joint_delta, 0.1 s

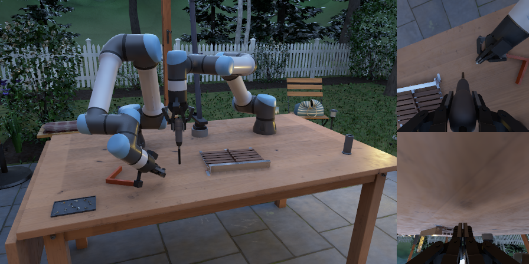R joints -21 28 103 89 66 24, 538 -356 51, -42 60 -68, -81 -58 -1, 2. L joints 48 48 36 85 91 28, 508 -269 241, 2 1 -100, -33 -94 -1, 34. Camera 1639 -570 612, -90 31 -32, 32 95 1

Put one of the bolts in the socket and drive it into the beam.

R578572405375533416498 L500500499499500500490
